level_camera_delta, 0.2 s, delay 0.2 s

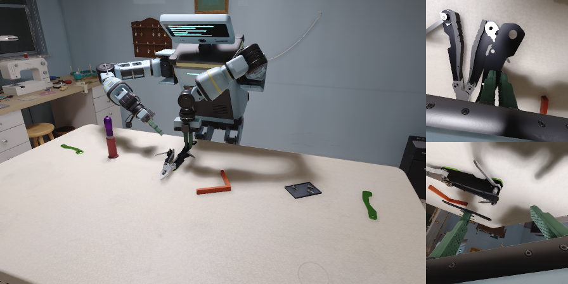R -254 495 1246, 72 64 -26, -10 47 88, 110. L -108 512 1124, 0 100 0, 99 0 -16, 7. Base. Camera 601, 0 40 91, 100 0 0

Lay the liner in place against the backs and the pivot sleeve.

L478515503500499500493 B500500500
